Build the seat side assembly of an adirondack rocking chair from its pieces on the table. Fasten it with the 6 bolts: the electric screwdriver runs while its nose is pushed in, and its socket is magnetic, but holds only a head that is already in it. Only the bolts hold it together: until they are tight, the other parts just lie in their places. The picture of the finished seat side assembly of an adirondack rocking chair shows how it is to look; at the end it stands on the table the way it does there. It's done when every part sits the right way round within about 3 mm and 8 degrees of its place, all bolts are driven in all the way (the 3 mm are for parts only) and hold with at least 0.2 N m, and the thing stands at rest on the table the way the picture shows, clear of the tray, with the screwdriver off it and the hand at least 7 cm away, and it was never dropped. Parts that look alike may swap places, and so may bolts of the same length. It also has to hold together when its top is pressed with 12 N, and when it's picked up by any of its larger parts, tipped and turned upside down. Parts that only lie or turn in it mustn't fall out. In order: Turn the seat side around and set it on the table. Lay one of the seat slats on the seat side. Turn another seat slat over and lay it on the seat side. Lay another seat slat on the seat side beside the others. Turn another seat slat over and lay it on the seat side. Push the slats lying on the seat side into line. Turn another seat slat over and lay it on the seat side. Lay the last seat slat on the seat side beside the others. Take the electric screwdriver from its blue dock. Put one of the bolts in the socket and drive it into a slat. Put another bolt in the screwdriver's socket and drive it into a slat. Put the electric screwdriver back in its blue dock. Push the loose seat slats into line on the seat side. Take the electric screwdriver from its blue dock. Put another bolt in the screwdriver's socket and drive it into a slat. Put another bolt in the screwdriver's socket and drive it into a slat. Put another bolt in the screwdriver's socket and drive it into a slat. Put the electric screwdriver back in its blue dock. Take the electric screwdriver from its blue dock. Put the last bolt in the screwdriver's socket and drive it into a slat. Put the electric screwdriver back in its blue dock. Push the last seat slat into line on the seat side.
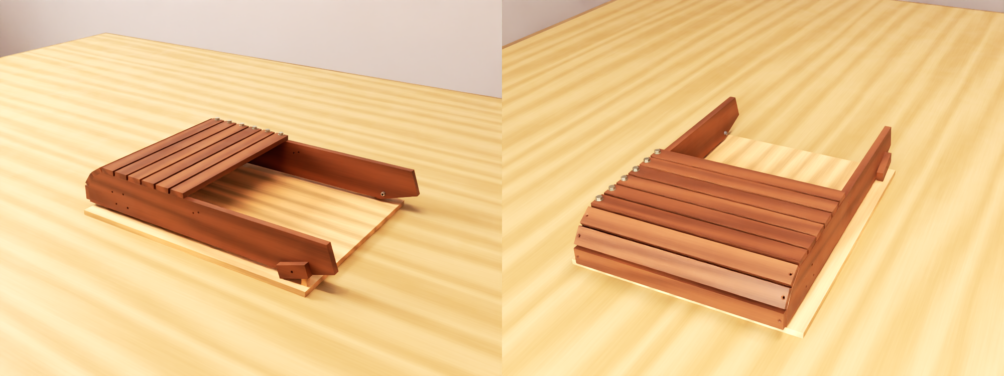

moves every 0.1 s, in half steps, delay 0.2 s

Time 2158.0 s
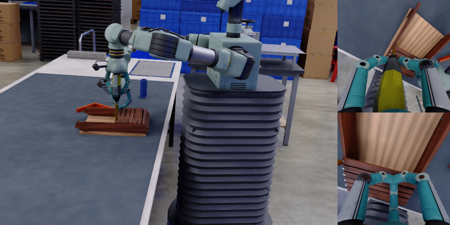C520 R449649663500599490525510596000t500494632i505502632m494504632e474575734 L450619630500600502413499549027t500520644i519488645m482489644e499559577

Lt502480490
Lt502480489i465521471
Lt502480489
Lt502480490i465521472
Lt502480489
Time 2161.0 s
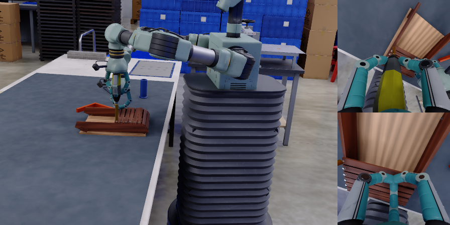C520 R449649663500599490525510596000t500494632i505502632m494504632e474575734 L450619630500600502413499549027t500520644i519488645m482489644e499559577

Lt502480489
Lt502480490
Lt502480490
Lt502480490
Lt502480489i465521471
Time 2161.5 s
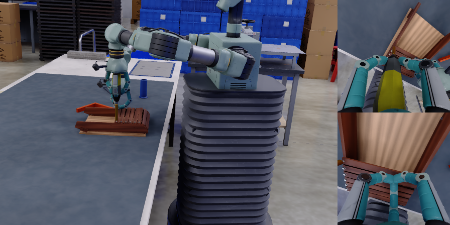C520 R449649663500599490525510596000t500494632i505502632m494504632e474575734 L450619630500600502413499549027t500520644i519488645m482489644e499559577

Lt502480489
Lt502480490
Lt502480489
Lt502480489
Lt502480489
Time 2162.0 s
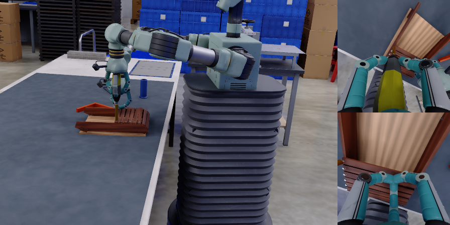C520 R449649663500599490525510596000t500494632i505502632m494504632e474575734 L450619630500600502413499549027t500520645i519488645m482489644e499559577

Lt502480489
Lt502480490
Lt502480489
Lt502480489
Lt502480489
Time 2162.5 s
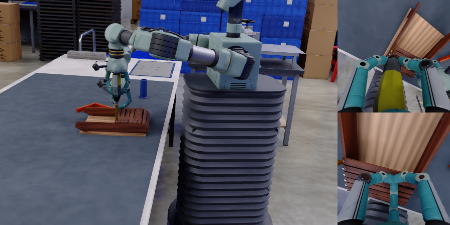C520 R449649663500599490525510596000t500494632i505502632m494504632e474575734 L450619630500600502413499549027t500520645i519488645m482489644e499559577

Lt502480489
Lt502480489
Lt502480489
Lt502480489m528510483
Lt502480489
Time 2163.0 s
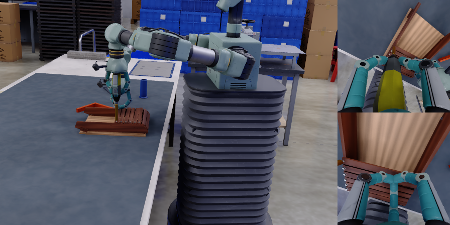C520 R449649663500599490525510596000t500494632i505502632m494504632e474575734 L450619630500600502413499549027t500520644i519488645m482489644e499559577

Lt502480489
Lt502480489
Lt502480489
Lt502480489
Lt502480489
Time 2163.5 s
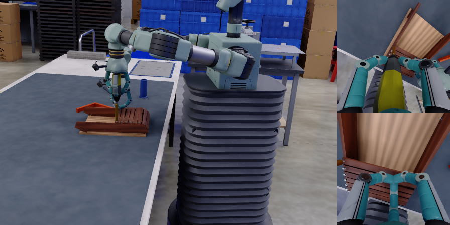C520 R449649663500599490525510596000t500494632i505502632m494504632e474575734 L450619630500600502413499549027t500520644i519488645m482489644e499559577

Lt502480489
Lt502480489
Lt502480489
Lt502480489
Lt502480489
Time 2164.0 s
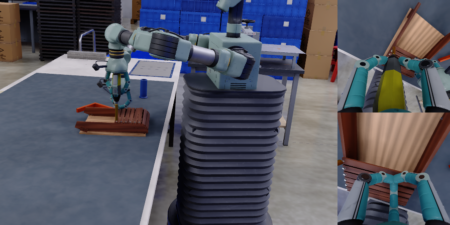C520 R449649663500599490525510596000t500494632i505502632m494504632e474575734 L450619630500600502413499549027t500520644i519488645m482489644e499559577

Lt502480489
Lt502480489
Lt502480489
Lt502480489
Lt502480489
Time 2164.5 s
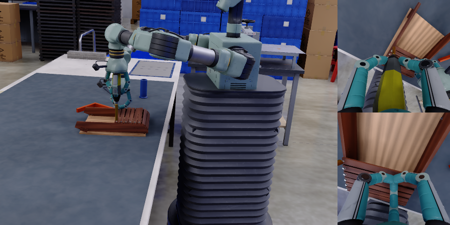C520 R449649663500599490525510596000t500494632i505502632m494504632e474575734 L450619630500600502413499549027t500520644i519488645m482489644e499559577

Lt502480489
Lt502480489
Lt502480489
Lt502480489
Lt502480489
